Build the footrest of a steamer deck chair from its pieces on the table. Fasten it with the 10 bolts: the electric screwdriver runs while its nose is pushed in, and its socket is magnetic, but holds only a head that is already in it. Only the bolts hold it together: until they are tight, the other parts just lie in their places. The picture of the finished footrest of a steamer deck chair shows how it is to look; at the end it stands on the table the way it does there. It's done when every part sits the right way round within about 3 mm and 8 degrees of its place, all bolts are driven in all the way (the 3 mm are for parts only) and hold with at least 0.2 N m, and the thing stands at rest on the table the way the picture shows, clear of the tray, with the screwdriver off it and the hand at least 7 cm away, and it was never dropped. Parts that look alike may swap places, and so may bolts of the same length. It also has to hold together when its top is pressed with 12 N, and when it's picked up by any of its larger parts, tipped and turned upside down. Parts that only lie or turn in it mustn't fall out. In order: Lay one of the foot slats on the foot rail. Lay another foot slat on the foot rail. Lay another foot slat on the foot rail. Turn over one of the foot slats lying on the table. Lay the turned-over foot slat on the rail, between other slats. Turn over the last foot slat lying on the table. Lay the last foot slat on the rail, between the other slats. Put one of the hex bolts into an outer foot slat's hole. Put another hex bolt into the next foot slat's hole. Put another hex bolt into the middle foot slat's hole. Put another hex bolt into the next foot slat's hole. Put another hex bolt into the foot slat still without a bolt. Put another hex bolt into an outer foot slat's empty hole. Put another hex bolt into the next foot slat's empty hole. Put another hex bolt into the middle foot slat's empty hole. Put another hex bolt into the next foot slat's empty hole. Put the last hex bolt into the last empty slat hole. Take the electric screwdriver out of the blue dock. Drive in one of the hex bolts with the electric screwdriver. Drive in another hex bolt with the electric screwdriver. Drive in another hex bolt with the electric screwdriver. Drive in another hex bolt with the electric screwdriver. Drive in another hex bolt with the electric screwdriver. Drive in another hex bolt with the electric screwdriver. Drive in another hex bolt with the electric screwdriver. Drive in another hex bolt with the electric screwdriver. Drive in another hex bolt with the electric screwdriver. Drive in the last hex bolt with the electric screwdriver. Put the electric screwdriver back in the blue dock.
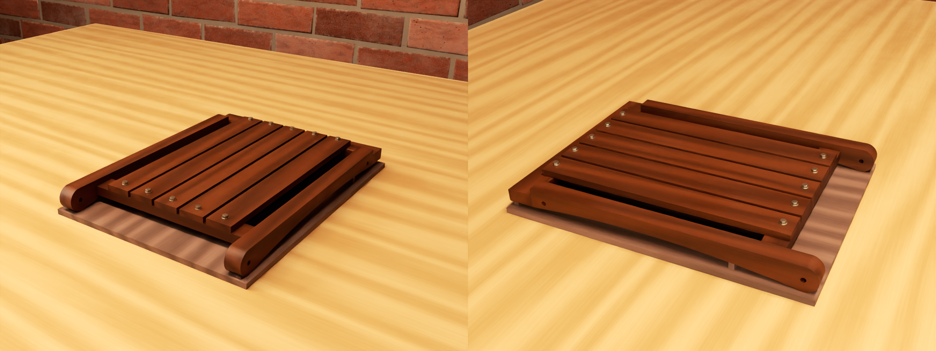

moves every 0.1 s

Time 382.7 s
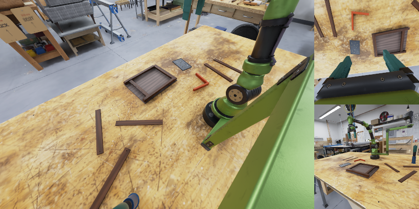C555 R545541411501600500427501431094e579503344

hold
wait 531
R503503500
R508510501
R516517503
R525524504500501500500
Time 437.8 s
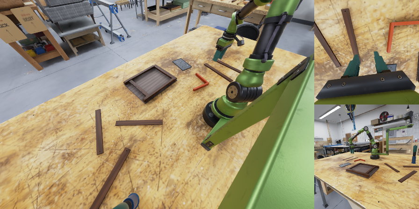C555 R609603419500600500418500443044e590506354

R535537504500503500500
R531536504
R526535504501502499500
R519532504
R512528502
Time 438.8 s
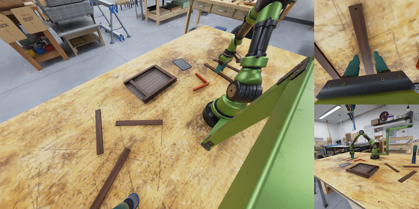C555 R624628421500600500415500447044e598517371

hold
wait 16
R500502501
R500504501
R500505501
R500505501
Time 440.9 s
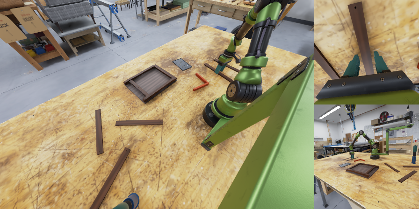C555 R624630421500600500415500447044e598518372

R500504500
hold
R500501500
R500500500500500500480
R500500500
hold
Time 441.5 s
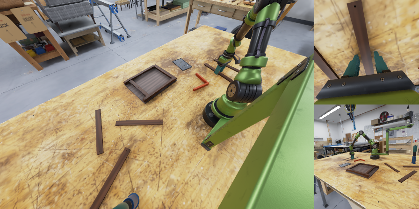C555 R624631421500600500415500447044e598518372

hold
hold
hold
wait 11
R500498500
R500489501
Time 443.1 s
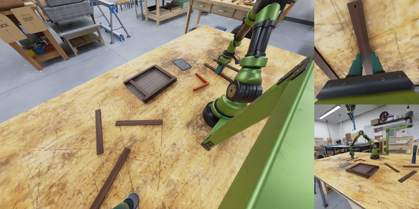C555 R624631421500600500415500447028e598518372

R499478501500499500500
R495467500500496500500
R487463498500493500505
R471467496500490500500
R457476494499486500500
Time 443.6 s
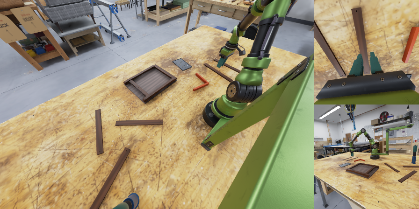C555 R618615421500600501421501439024e594511362

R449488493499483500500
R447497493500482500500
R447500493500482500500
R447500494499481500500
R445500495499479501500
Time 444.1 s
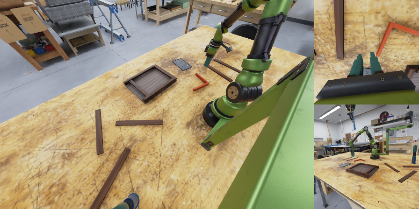C555 R593612418501600500442501419024e586507356

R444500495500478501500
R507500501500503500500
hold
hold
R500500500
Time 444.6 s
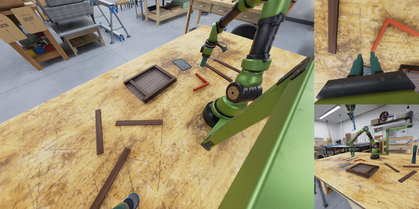C555 R585612417500600500450500414024e585507356

hold
hold
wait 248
R501500500500500500520
R508501500
R516502501500501500500
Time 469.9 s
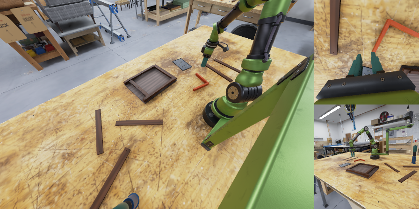C555 R588612417500600500449500414035e586507356

R525504502500505500500
R532504504500509500500
R541506505500513500500
R546507505500517500500
R546509506501519500500
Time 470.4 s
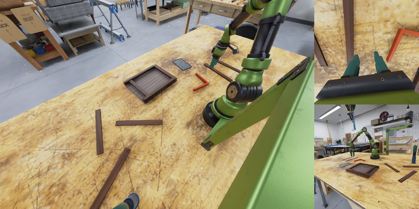C555 R608615419500600500431500427044e591509360

R542512507501518500500
R536515506500515500500
R531518504500512499500
R521519502500509499500
R511519501500506500500
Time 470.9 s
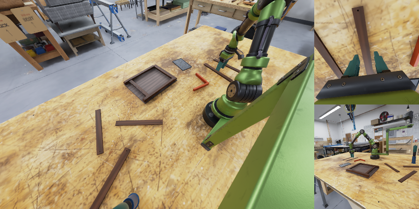C555 R624624421500600500416500445044e597515368

R504516501
R500512501
R499507500
hold
hold
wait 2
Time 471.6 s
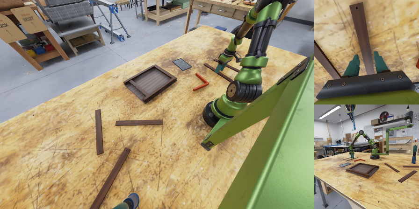C555 R624628421500600500416500446044e598517371

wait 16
R500501500
R499503500
R499504500
R500504500
R500504500
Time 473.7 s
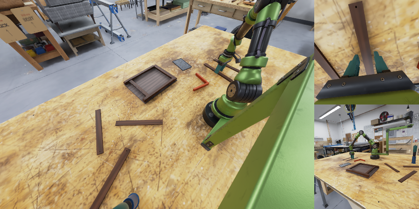C555 R624630421500600500416500446044e598518372

R500504500
hold
hold
R500500500500500500480
hold
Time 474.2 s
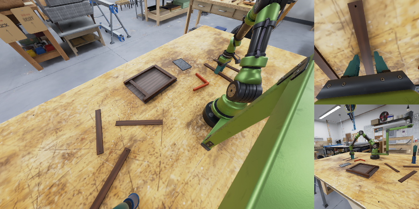C555 R624631421500600500416500446044e598518373

hold
hold
hold
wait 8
R500498500
R500490500
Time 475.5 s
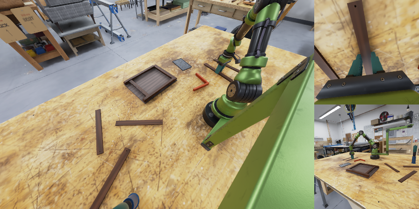C555 R624630421500600500416500446028e598518372

R499479500500499500500
R495468500500497500500
R486463500500494500500
R470467497500489500500
R457476494500486500500
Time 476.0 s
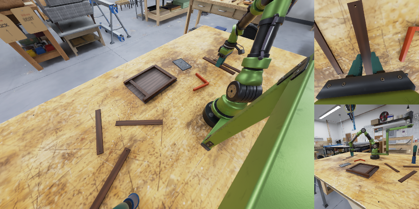C555 R615614421500600500423501436028e594511363

R449487493500484500500
R446496493499482500500
R445500493499481500500
R445501493500480500500
R445500494500480501500
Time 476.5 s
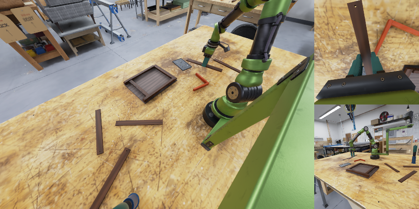C555 R589612418501600500446501416028e586507356

R445501494500479501500
R445501494500478500500
R446501494500478500500
R446500494500477500500
R445500494499477500500
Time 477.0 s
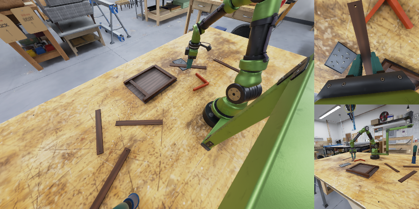C555 R557612415501600500488500401028e579508356

R444499495500477500500
R445499495500478501500
R446499495500478501500
R447500495500478500500
R446500494500479500500
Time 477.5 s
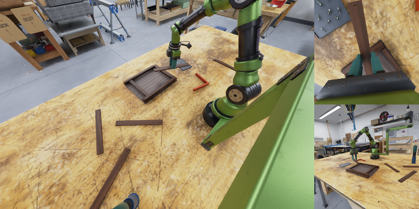C555 R527612412501600500529500404028e569512360

R446500494500480501500
R447502494500481501500
R447503494500482501500
R446502494500483500500
R448502495501485500500
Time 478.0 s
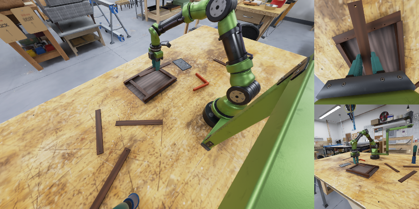C555 R499613409501600500559499419028e556522365

R453505495501487501500
R461510496500490501500
R473516498
R484519499500498500500
R493517500
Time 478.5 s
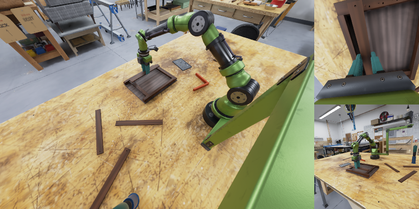C555 R483620408501600500568499427028e544534368

R499513500
R501507500
hold
hold
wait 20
R501501501499500499500
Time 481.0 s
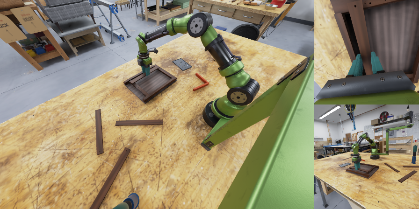C555 R483622408501600500568499427028e543535368

R502503503498500499500
R502504503
R501504501
R500503499
R500503499
